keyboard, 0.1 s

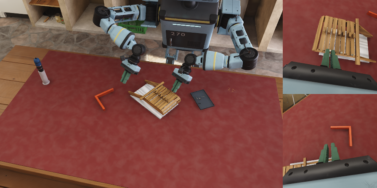R -141 1084 1101, -47 76 -44, -71 -3 70, 10. L 165 1141 1069, -46 77 -43, -67 2 74, 6. Base. Camera 1241, -2 74 67, 100 3 0

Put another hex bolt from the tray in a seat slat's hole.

L> d1 x6
